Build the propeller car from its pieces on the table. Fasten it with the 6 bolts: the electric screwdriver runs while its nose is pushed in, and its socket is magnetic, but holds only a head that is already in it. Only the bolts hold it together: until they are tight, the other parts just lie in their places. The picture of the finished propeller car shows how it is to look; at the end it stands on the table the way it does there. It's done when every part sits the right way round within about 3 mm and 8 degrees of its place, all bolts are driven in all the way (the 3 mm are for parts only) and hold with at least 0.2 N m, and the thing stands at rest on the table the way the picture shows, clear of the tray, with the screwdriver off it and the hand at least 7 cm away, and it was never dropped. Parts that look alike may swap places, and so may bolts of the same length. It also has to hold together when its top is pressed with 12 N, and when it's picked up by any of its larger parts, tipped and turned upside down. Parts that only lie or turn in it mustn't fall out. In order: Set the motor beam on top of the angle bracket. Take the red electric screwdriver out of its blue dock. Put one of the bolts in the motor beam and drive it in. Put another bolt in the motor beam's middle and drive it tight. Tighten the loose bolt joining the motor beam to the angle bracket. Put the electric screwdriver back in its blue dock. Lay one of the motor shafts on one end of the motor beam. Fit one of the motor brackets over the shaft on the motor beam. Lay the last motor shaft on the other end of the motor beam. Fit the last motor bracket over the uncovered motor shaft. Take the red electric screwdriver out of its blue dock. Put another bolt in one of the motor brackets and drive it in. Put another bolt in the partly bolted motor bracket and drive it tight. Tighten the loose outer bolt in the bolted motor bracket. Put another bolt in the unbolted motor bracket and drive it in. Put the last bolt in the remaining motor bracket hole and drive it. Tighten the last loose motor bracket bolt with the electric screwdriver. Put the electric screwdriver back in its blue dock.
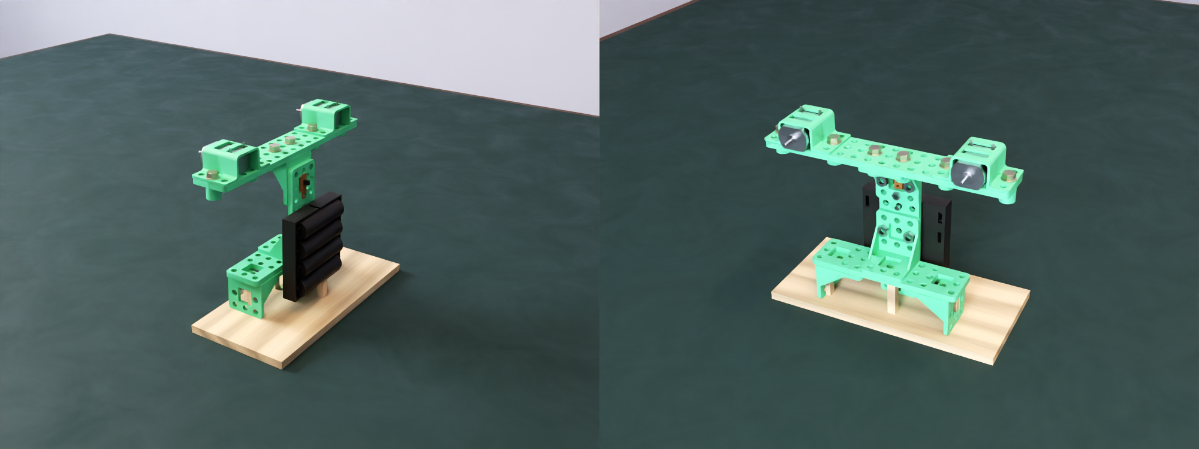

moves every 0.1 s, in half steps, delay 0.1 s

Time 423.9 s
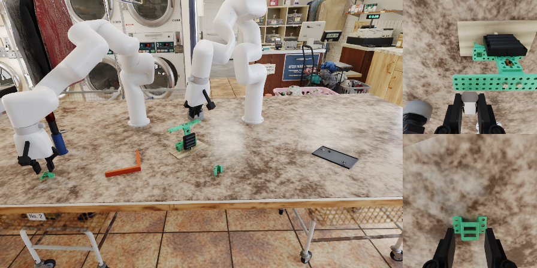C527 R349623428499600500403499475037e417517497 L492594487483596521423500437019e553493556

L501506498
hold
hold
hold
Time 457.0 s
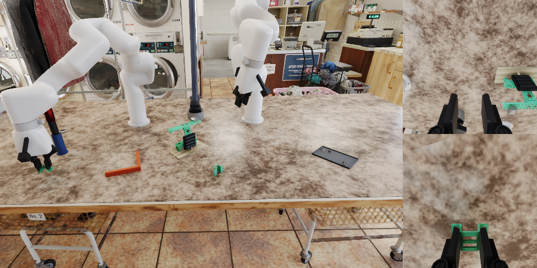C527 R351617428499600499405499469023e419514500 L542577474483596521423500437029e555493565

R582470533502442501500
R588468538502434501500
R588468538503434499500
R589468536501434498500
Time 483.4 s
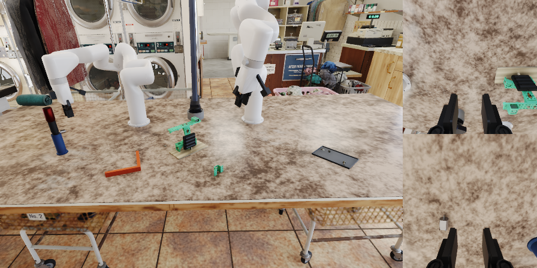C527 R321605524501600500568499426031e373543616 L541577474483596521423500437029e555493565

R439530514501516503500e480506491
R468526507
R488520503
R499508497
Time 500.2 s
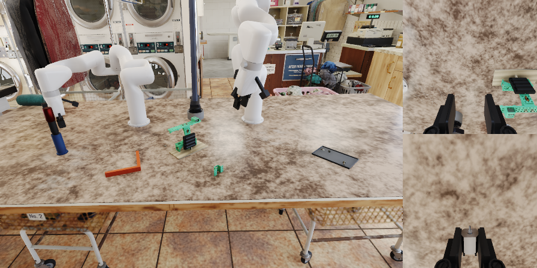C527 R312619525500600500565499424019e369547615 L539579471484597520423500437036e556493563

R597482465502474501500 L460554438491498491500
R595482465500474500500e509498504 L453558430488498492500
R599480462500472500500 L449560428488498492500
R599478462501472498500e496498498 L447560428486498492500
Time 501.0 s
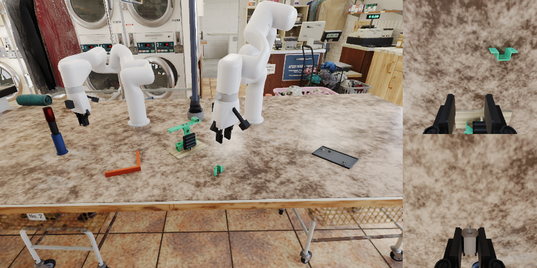C527 R356610509499600500591501458019e369545614 L518605441496600506424501435036e575500517

R597480465501472498500 L465554447490498493500
R597482465501472498500e448488459 L474552460492500494500
R598482464501470498500 L483544475
R601482463500470500500e438474430 L491536487496500498500
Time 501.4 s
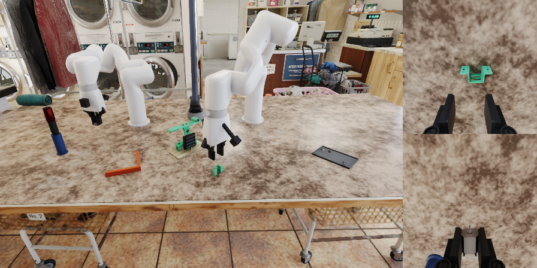C527 R374607502499600501597501475019e363543609 L513615433500600501424501435036e573507507

R601480463500472500500 L496526494
R597482465501474498500e447462410 L496516498
R595484465501472498500
R596486463503472499500e464452387
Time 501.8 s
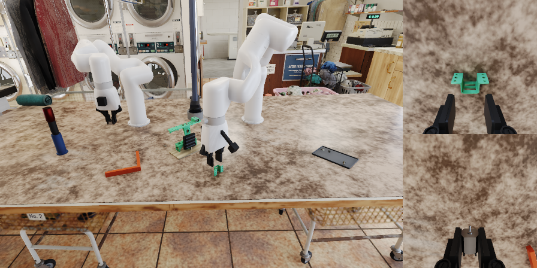C527 R398603494498600501600502498019e348533587 L512619431500600500425500434036e572510504

R597482461501472498500
R594480462501472498500e492450382
R595480460500472500500
R595480460500472500500e524450386
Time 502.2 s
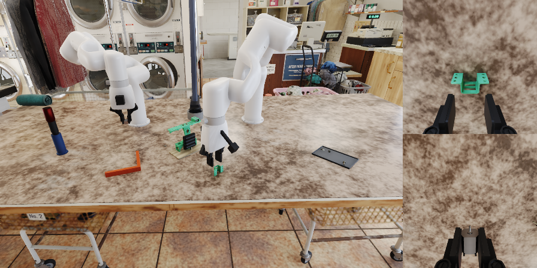C527 R416599487498600502599502517019e346525568 L512619432500600500425500434036e572510504

R598478459499472497500
R599480462501472498500e547456398
R603482462501472498500
R604482460501472498500e570462409
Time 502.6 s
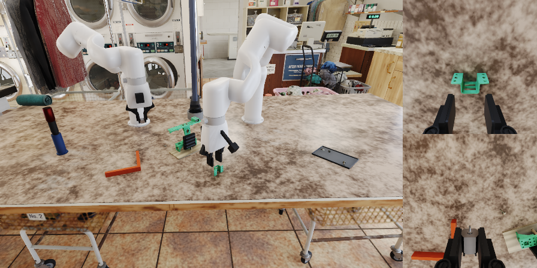C527 R440595478497600503592501539019e357511539 L512619431500600500425500434036e572510504

R600482464501474498500 L500500500
R599482466500474500500e576474431
R589486468498474499500
R576492469499478497500
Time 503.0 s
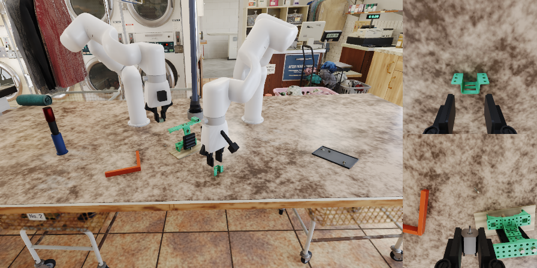C527 R458592472497600503584501554019e370506527 L512619431500600500425500434036e572510504

R557504477501484498500
R538514484500488500500e533502471
R522522490498492499500
R510524493
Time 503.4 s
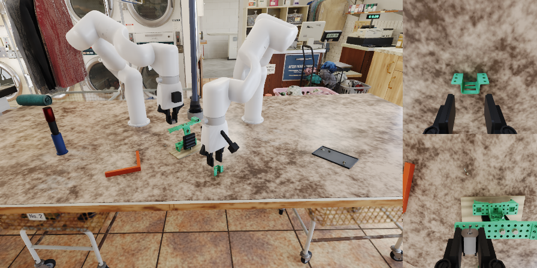C527 R470593468497600503577501564019e381504518 L512619431500600500425500434036e572510504

R503518499
R498512499
hold
hold
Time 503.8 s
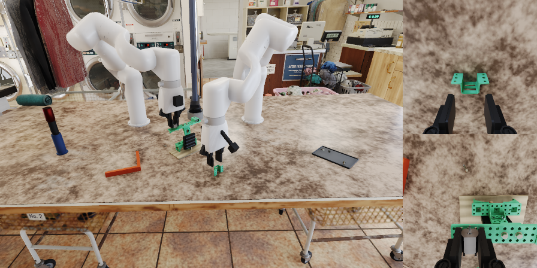C527 R470597468497600502577501564019e383505517 L512619431500600500425500434036e572510504

hold
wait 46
R499500502
R497502501
R497504501
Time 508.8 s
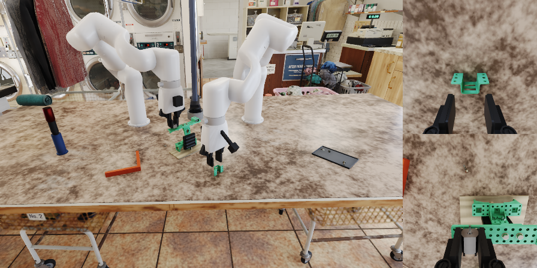C527 R470597468497600502577501564019e383505517 L512619431500600500425500434036e572510504

R497502501
hold
R500500500
R500502500
hold
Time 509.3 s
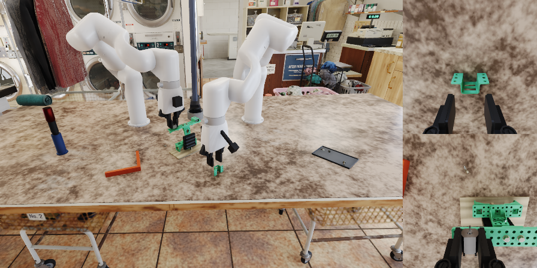C527 R470597468497600502577501564019e382505517 L512619431500600500425500434036e572510504

R500502500
hold
R500502500
R500502500
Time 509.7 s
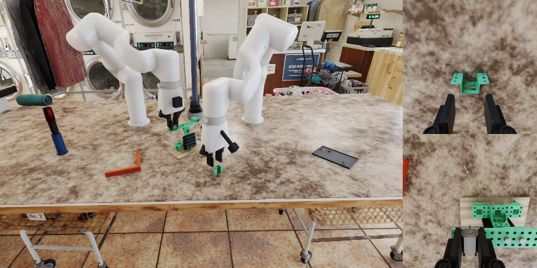C527 R470598468497600502577501564019e382505517 L512619431500600500425500434036e572510504

R500502500
hold
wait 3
Re561450559
hold
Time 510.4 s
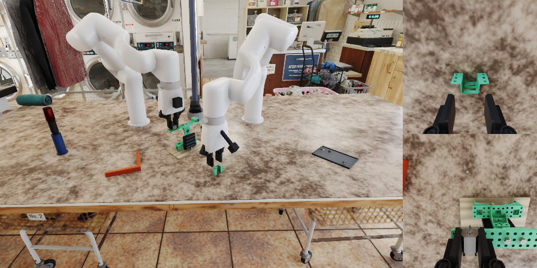C527 R470598468497600502577501564019e383505517 L512619431500600500425500434036e572510504

hold
hold
hold
hold
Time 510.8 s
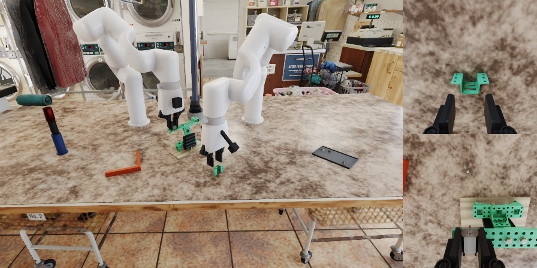C527 R470598468497600503577501564019e390498524 L512619431500600500425500434036e572510504

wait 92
R500500500500500500514
R500500500500500500510
hold
hold
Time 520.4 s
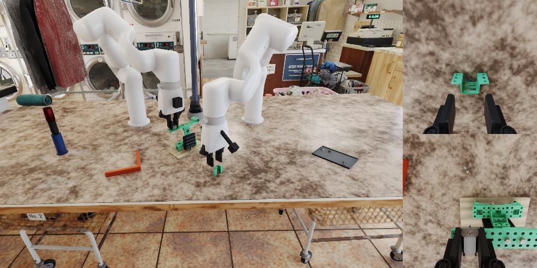C527 R470598468497600502577501564024e390498524 L512619431500600500425500434036e572510504

hold
R500496500 L500502500
R501490498 L500506500
R495478498 L500514500
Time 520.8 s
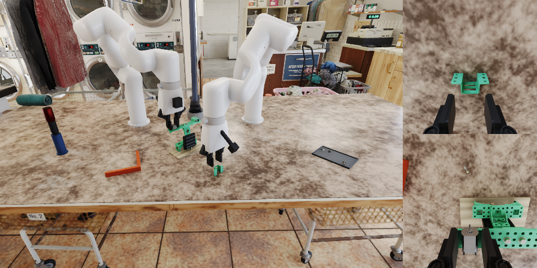C527 R470597468497600502577501564029e390498524 L512620431500600500425500434036e572510504

R485470500502498501500 L500522500
R467470500505496504500 L500526500
R447476500507494510525 L500528500
R422484497508494512500 L500520500
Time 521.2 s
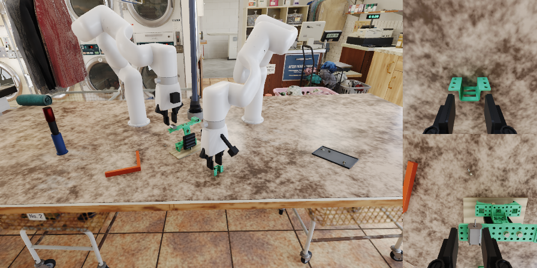C527 R465592468495600504575501566029e385499527 L512624431500600500425501434036e571512501

R404490498511494514500e458510514 L500512500
R391494498512492517500 L500506500
R393498499512490517500e465510515 L500504500500500500464
R392500497512490517500
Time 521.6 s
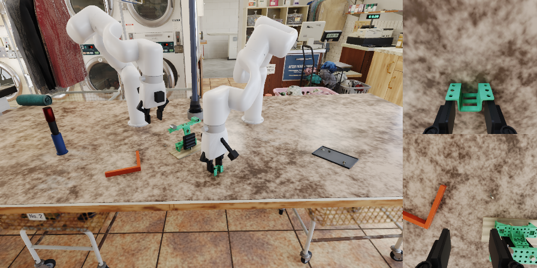C527 R445589467485598510571504570054e376501531 L512627432500600500425500434036e571513501

R390500496512492517500e475508517 L500500500
R391498498512492517500
R388500499512492517500e478506519
R390500500512490517500
